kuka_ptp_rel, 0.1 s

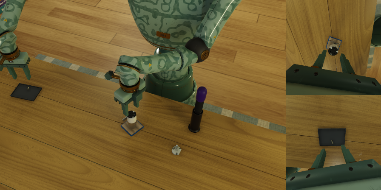R joints 79 62 -111 64 -99 65 -36, 452 -533 83, 0 0 -100, 33 -95 0, 50. L joints 40 -12 -34 73 61 -135 -23, 472 -12 121, 1 -1 -100, -93 37 -2, 45. Torso joints 384. Base. Camera 1075 285 989, -60 -25 -76, -37 93 -1

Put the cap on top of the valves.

L: PTP_REL {A1 0.44, A2 0.61, A3 -0.98, A4 0.03, A5 1.11, A6 0.23, A7 0.66}
